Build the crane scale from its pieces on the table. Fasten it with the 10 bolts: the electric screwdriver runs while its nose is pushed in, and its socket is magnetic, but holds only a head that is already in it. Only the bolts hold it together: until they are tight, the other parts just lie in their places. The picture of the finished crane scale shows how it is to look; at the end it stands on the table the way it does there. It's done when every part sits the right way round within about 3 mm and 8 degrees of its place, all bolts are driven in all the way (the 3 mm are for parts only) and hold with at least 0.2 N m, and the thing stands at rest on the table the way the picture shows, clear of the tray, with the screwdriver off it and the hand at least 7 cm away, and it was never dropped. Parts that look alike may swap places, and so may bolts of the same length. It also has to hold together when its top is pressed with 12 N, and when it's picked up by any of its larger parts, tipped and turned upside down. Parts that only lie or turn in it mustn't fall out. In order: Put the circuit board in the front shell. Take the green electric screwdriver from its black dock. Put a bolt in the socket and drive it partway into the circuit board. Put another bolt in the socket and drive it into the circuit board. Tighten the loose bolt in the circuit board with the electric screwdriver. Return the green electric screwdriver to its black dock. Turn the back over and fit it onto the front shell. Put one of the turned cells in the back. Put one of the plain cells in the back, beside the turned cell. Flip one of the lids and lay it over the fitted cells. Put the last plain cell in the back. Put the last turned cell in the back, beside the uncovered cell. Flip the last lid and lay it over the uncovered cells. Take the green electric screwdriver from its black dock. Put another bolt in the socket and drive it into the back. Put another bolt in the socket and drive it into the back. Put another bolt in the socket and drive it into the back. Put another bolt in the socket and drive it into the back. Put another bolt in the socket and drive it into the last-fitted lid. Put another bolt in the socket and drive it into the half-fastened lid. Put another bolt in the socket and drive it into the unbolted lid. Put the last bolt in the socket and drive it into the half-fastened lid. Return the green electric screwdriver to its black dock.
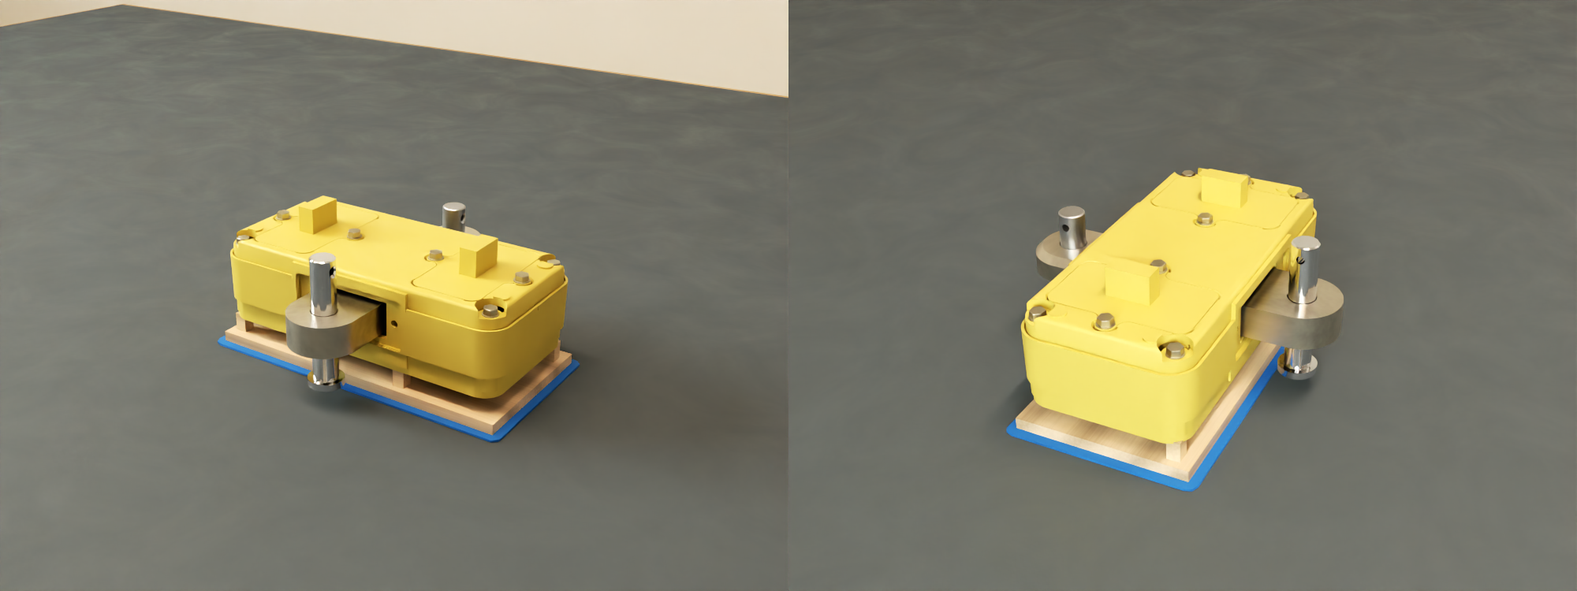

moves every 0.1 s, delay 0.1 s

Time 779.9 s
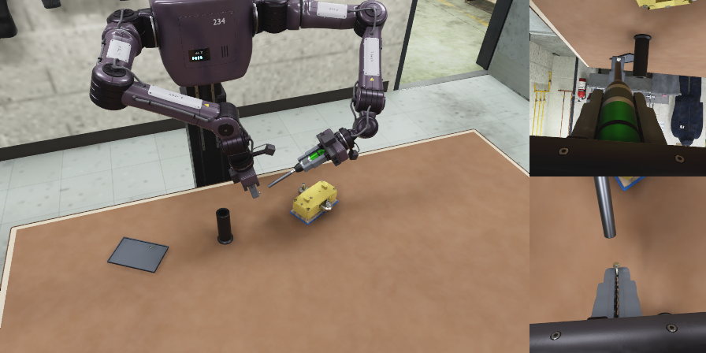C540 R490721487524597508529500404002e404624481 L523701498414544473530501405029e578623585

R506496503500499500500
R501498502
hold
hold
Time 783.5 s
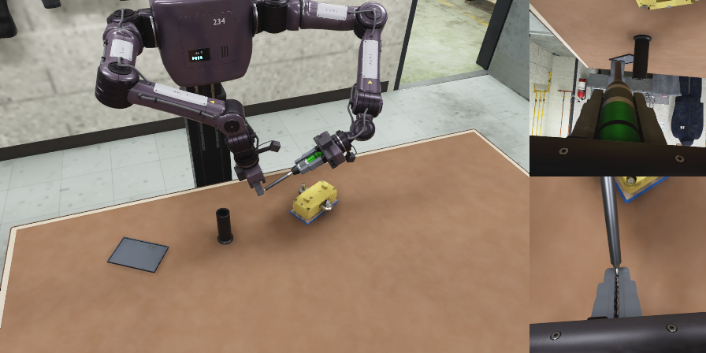C540 R493720488524597508531500405002e407623481 L521703497414544473530501405029e578624583

L495501499
L494501499
L493501500
L493501500
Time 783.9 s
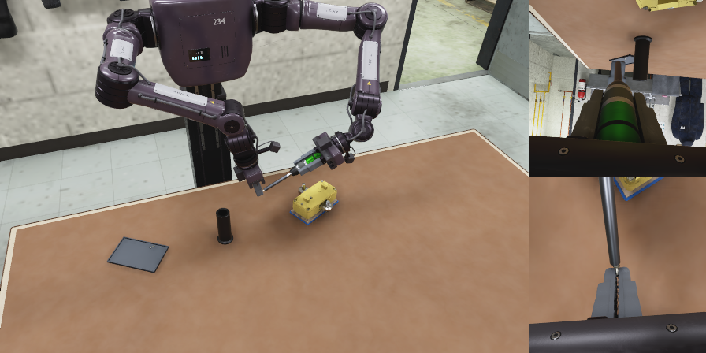C540 R492720488523597508531500405002e407623481 L520704497414544473530501405029e578625583

L493501500
L494501500
L494500501500500501500
hold
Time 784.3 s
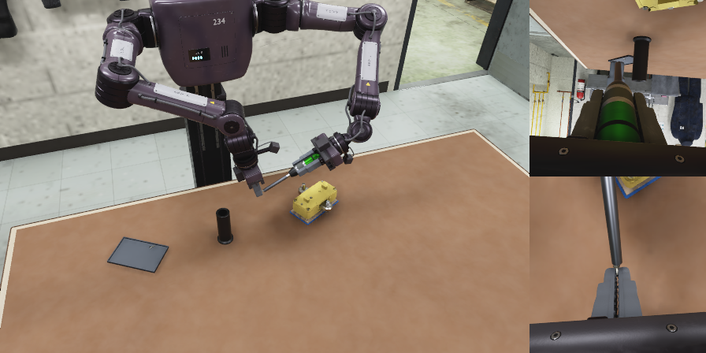C540 R492720488522597508531500405002e407623481 L519704496415544472531500405029e578625582

hold
hold
hold
hold
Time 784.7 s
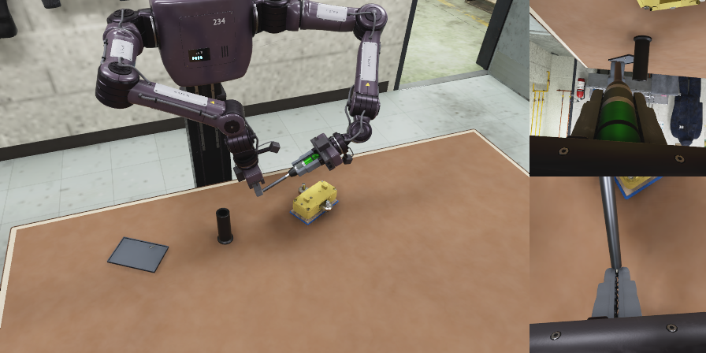C540 R492720488522597508531500405002e407623481 L519704496414544472531500405029e578625582

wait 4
R502497502500500499515 L497499501
R502497502500500499507 L499498502
L501498502
L501498502
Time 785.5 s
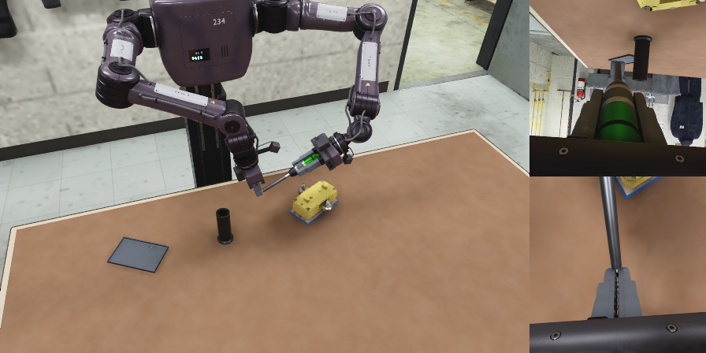C540 R492720488523597507531500405007e408623481 L519704497414544473531501405029e578625583

L501497502
hold
hold
hold
